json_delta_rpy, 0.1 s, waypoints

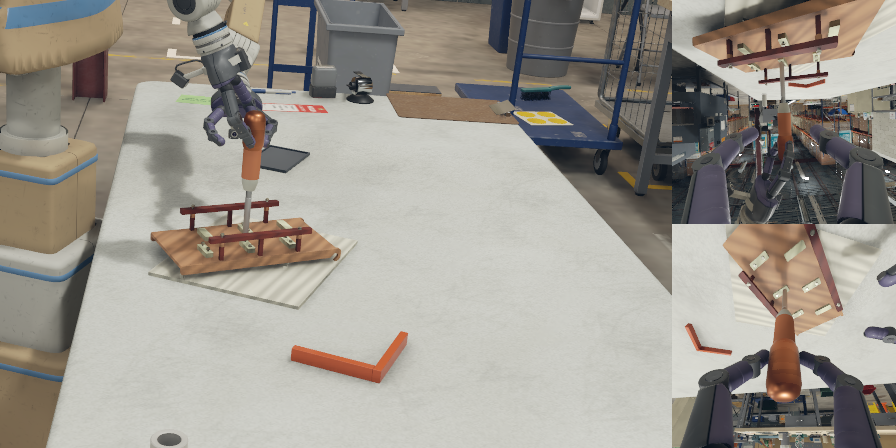R 488 -162 222, 44 7 -90, -13 99 1, 29, tips 0 -23 145, 0 23 146. L 433 -49 174, 43 -85 -31, 89 45 0, 60, tips 0 38 146, 0 -38 147. Base. Camera 1030 -1779 739, -22 91 -36, 96 27 9

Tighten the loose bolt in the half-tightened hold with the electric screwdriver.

{"right": {"position": {"x": 0.2, "y": 0.1, "z": -0.1}, "rotation": {"roll": -0.1, "pitch": 0.0, "yaw": 0.0}, "grip": 0.12, "thumb": {"thumb_x": 0.0, "thumb_y": 22.1, "thumb_z": -9.1}, "index": {"index_x": 0.0, "index_y": -32.3, "index_z": -15.2}}, "left": {"position": {"x": 0.0, "y": 0.7, "z": 0.2}, "grip": 0.48, "thumb": {"thumb_x": 0.0, "thumb_y": -0.5, "thumb_z": 0.0}, "index": {"index_x": 0.0, "index_y": -0.3, "index_z": 0.0}}, "base": {"forward": -0.3, "left": 0.7, "turn_left": 0.0}}
